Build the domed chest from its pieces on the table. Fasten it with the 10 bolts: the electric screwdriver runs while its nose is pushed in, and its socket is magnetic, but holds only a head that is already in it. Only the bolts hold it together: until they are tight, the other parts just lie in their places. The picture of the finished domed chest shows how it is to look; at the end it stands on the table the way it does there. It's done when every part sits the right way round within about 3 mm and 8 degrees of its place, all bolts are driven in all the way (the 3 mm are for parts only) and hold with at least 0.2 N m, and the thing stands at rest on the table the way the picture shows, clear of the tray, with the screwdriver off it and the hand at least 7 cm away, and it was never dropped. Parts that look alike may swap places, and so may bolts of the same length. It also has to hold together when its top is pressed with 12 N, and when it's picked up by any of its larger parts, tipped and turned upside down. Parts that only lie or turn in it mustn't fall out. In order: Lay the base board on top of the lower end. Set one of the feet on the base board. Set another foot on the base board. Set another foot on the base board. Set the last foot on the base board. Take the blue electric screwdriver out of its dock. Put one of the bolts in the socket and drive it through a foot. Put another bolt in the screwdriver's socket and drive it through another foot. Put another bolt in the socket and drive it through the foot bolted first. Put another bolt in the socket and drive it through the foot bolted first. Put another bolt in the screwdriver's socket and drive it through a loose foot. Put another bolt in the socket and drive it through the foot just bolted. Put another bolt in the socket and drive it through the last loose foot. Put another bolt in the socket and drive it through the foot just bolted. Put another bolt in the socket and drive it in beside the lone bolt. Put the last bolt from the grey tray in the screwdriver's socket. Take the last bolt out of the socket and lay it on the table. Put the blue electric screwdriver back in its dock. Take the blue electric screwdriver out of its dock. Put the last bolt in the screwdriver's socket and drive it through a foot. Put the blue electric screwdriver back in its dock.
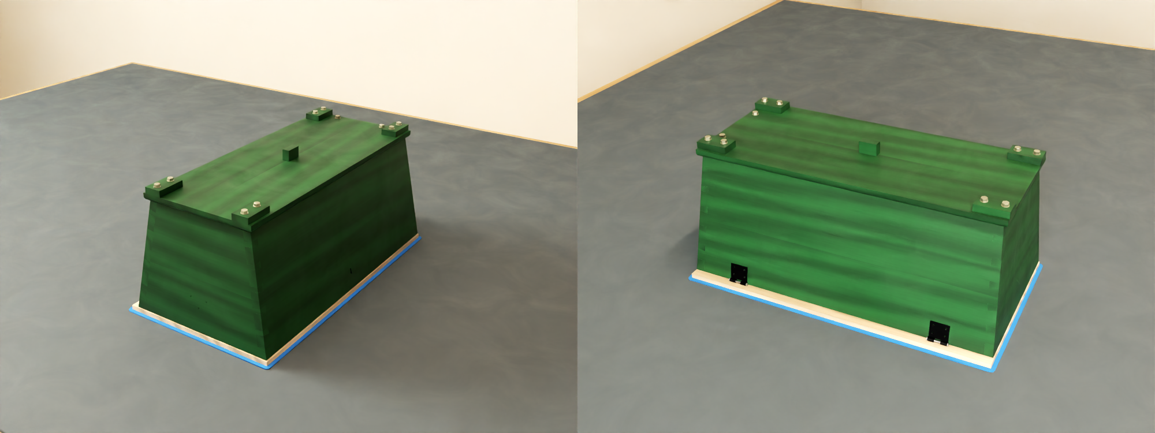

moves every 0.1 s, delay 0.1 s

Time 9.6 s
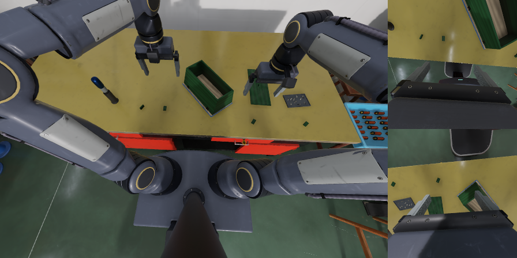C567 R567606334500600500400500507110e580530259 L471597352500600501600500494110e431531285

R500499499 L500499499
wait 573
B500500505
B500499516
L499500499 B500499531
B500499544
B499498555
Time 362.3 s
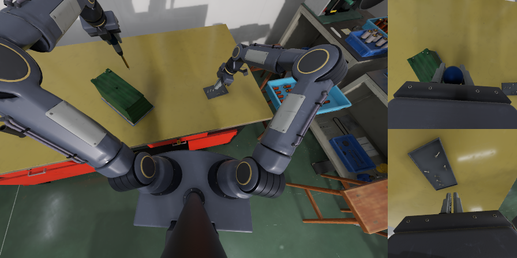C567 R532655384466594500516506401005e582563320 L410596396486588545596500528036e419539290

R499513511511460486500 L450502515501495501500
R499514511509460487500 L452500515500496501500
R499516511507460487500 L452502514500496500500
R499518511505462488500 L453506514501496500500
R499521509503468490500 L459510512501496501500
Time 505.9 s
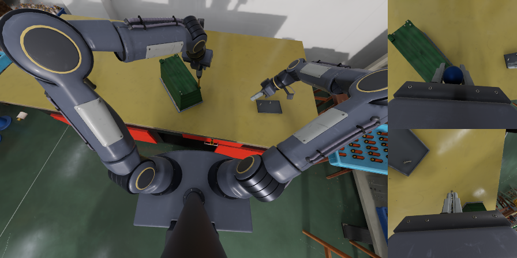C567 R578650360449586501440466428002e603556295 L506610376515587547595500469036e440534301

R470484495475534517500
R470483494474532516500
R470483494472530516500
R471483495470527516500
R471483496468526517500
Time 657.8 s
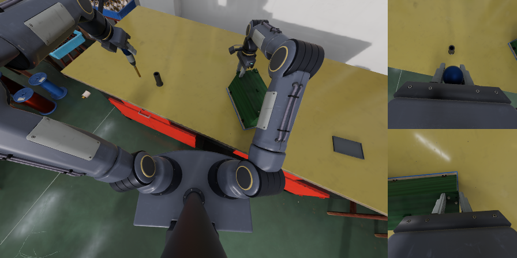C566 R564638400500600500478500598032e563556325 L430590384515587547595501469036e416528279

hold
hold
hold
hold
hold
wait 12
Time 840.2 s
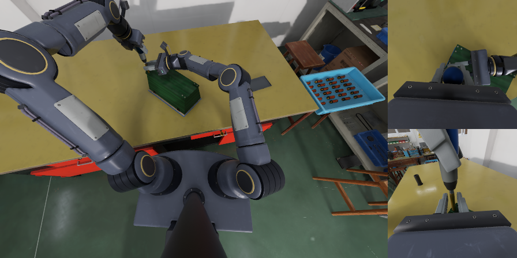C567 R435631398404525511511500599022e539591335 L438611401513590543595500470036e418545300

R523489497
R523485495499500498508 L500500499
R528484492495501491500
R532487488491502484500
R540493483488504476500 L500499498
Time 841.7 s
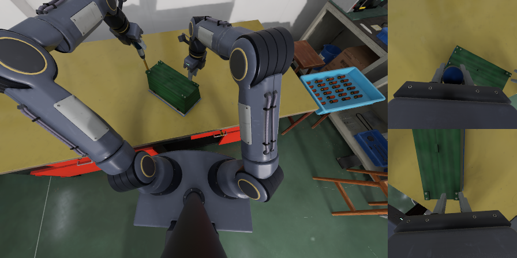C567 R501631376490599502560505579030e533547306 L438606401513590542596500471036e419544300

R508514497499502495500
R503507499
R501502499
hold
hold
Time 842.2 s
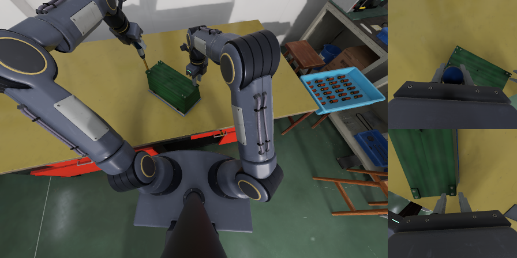C567 R506638375500600500564500577030e529548306 L438606401513590542596500471036e419544300

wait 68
L501495498
L500488498
L495481495500499500500
L487475490500498500500
L476478484500496501500
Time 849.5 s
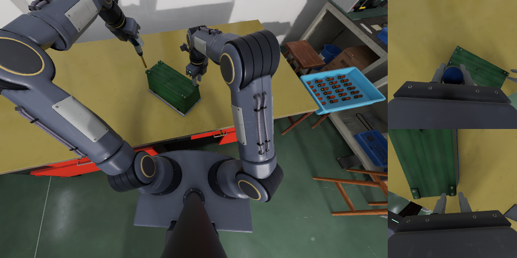C567 R506638375500600500564500577030e529548306 L436600400512590542596500472036e419544299

L465487478500494501500
L459497474499494500500
L456503473499493500500
L455506472499493500500
L456507471500493500500
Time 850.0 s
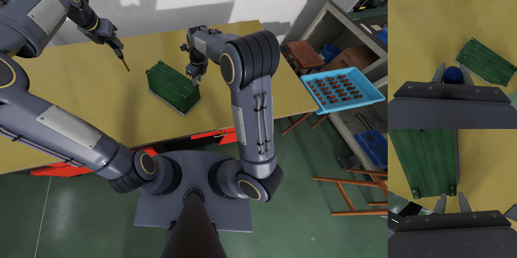C567 R506638375500600500564500577030e529548306 L415598388507590543598500483036e416539287

L455507471500493501500
L454506473499493501500
L456505474499493500500
L456506473500493500500
L457507472500493500500
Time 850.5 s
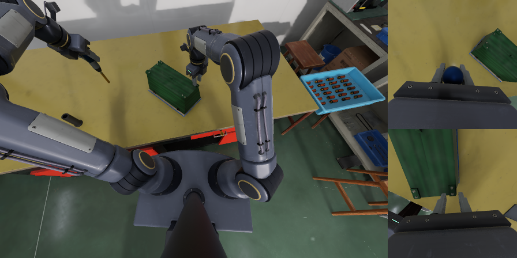C567 R506638375500600500564500577030e529549306 L390602374502591542600500496036e414537276

L455507472500492501500
L455507472500493501500
L456507471500493500500
L458506472500493500500
L456505472500493501500e489505497
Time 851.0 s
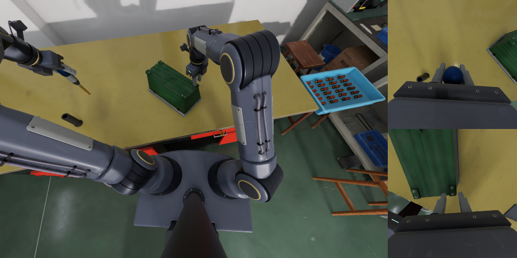C567 R506638375500600500564500577030e529549306 L365607359496591542600500509036e413537272

L455505472501493501500
L455506472501493500500
L456507473501493500500
L458508473500493500500
L461510475500493501500
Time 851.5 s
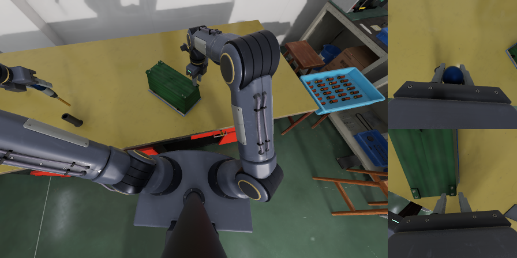C567 R506638375500600500564500577030e529549307 L340612344490590542597500522036e407540272

L470513481501495501500
L482513488501497501500
L491511493500498500500
L498506497500499500500
hold
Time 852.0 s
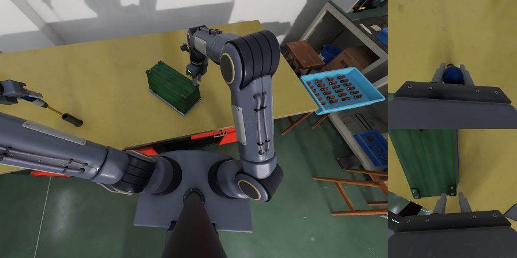C567 R506638375500600500564500577030e530549307 L328619337487590542596501529036e400545273

hold
L501498499
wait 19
L501499499
L501503499
L502510498
L502520497
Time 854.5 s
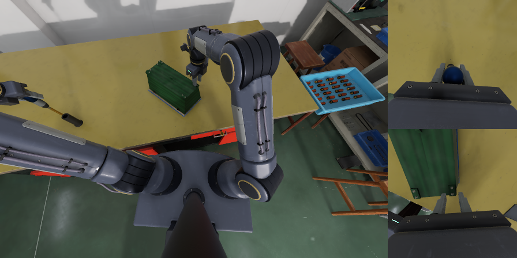C567 R506638375500600500564500577030e529549307 L328620338486590542596501529036e400546273

L501527497
L501533497
L501532498
L502531499
L502525500
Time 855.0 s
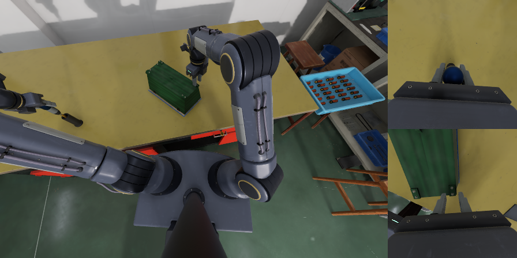C567 R506638375500600500564500577030e529549307 L328636337486590542596501529036e396550274

L501517500
L501509499
L502504498
L503502498500500499500
L503501498
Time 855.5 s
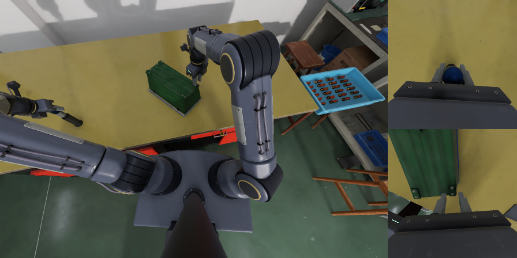C567 R506638375500600500564500577030e530549306 L328645337485589542596502529036e393553275

hold
hold
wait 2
L503501498500500499529
hold
hold
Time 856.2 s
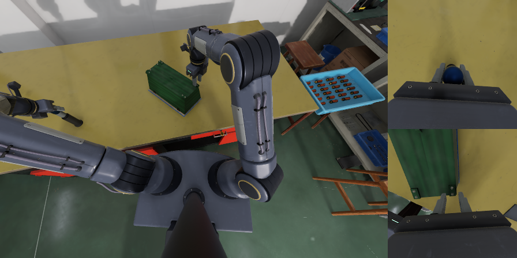C567 R506638375500600500564500577030e530549307 L328645337485589543596502529036e393553275

L503500498499500498500
hold
hold
hold
L501499499
hold
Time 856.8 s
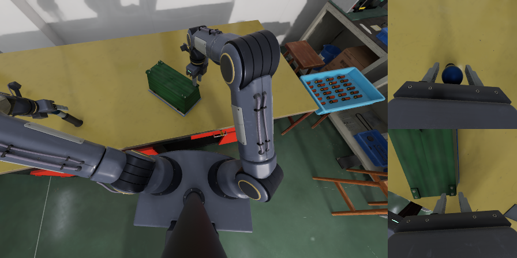C567 R506638375500600500564500577030e529549307 L328646337487590542596501529065e392553275

L502495498
L502490496
L503483491
L504476488
L505471486
L506469486
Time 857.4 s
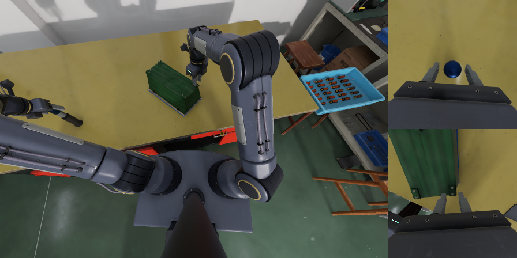C567 R506638375500600500564500577030e529549307 L329639334487590542596501529065e396549273

L505467487
L504467489
L503469492
L502474495
L501480498
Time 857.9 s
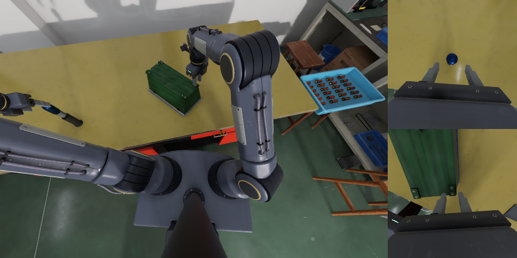C567 R506638375500600500564500577030e529549307 L331622328487590542596501529065e403542269

L500486499
hold
L501497499
hold
hold
hold
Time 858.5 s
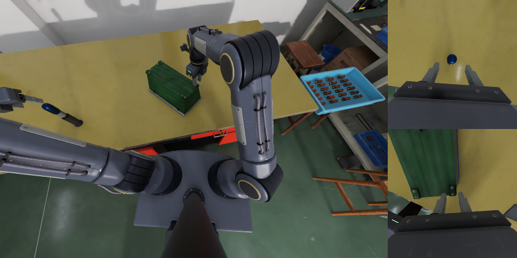C567 R506638375500600500564500577030e529549307 L331617328487590542596500529065e405541268

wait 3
L502497500
L505494502
L513492508499498499500
L523491515497497498500
L533494522496496498464
L539500526496496497500
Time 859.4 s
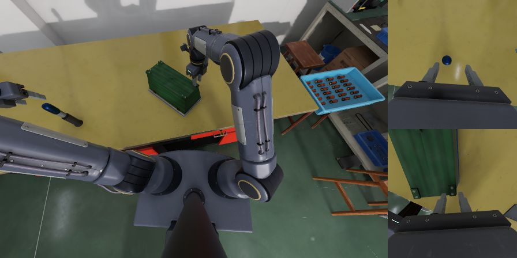C567 R506638375500600500564500577030e529549307 L337614332487591540595500532065e408539269

L542504528496495496500
L542506527496495496500
L544506529496495497500
L542506529496495497500
L544507530495495496500
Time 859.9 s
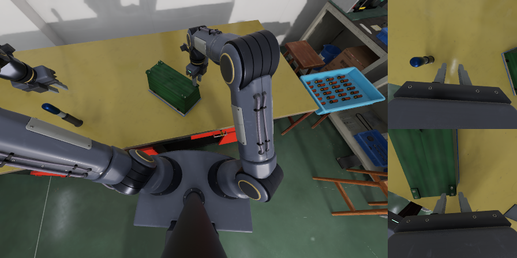C567 R506638375500600500564500577030e529549307 L358616347489594532591497540029e412537272

L543507529495495497500
L542506528496495497500
L544505529496495497500
L544504529496495497500e498509524
L543505528496494497500
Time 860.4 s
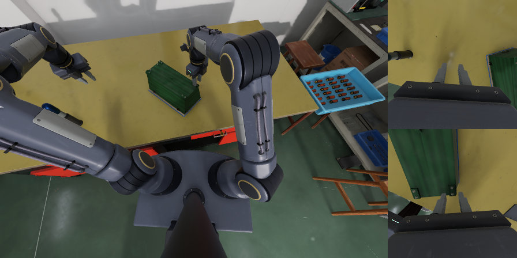C567 R506638375500600500564500577030e529549306 L382620364493597523587495549029e412539281

L543507528495494497500
L543507529495495498500
L541507528496495498500
L542507527496495498500
L543506527495495497500
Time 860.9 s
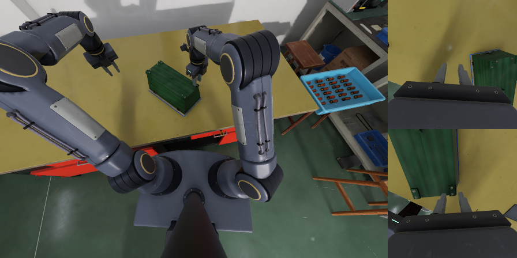C567 R506638375500600500564500577030e529549306 L405624380495599513581496559029e414545297

L543506528495495498500
L543508528496494498500
L541512526496495498500
L533516522496496499500
L526521517497497499500
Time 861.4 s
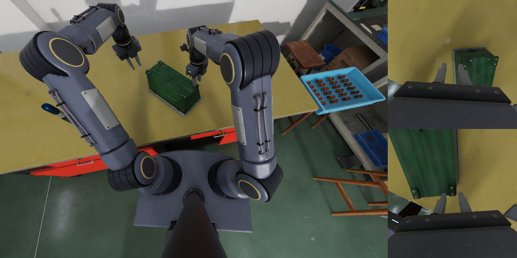C567 R506638375500600500564500577030e529548306 L427629396499600504574498567029e424556317

L516519510499498499500
L508514504
L502507500
hold
L500500499
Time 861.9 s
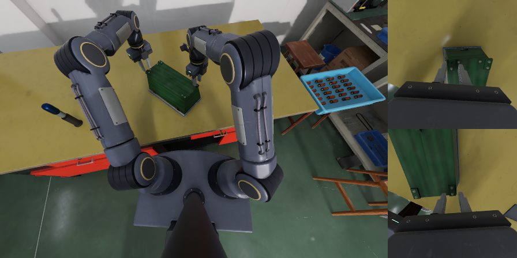C567 R506638375500600500564500577030e529548306 L435638401500600501572500569029e428563324

hold
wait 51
R500500499 L501500498
R500502499
R499504500 L502502497
R499505501500501500500 L503504496
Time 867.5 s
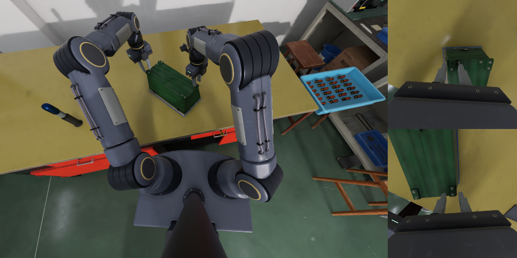C567 R506639375500600500564500577030e529549306 L435639401500600501572499569029e428563324

R499506502 L502505497
R499506501 L501504498
R500506500 L501505498
R501505499 L501504498
R501504499 L501503498
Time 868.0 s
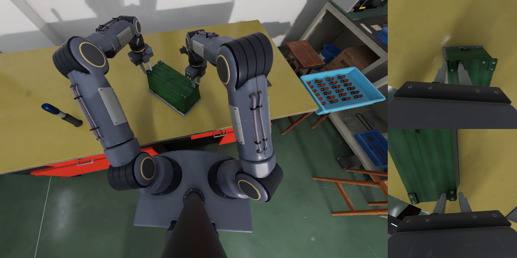C567 R505642376500600500565500576030e528551308 L435642400500600501572499569029e428563324

R500502499500500500470 L501501499500499500472
L501500499
hold
hold
hold
